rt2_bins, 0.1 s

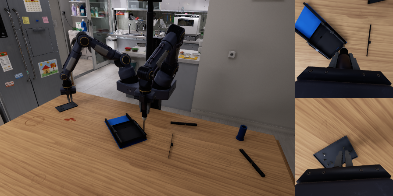R 373 -526 39, 0 0 -100, -67 75 0, 8. L 520 190 209, 0 -1 -100, 1 100 -1, 32. Base. Camera 1301 503 723, -83 -32 -46, -37 93 3

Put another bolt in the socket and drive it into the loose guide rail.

0 128 128 128 128 128 128 235 129 128 126 128 128 128 255 128 128 128
